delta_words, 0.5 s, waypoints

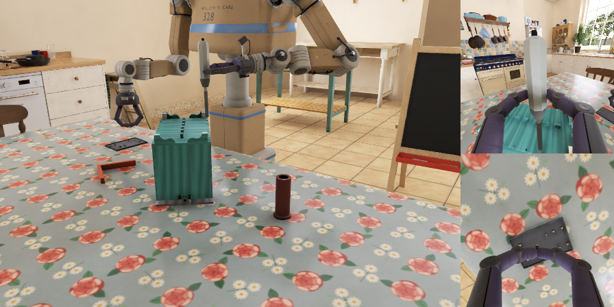R -420 415 1509, -2 100 -7, -93 -4 -36, 0, tips 0 -7 129, 0 6 130. L -74 145 1164, -95 8 -30, -30 -1 95, 23, tips 0 20 145, 0 -19 146. Base. Camera 494, 0 33 94, 100 1 0

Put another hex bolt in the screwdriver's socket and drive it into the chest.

R right 57 up 98 near 74 tipnear 16 cw 4 tipleft 3 open 1t500504498i500493495 L left 52 up 30 near 15 tipaway 14 ccw 5 tipleft 11 close 15t500473487i500538480
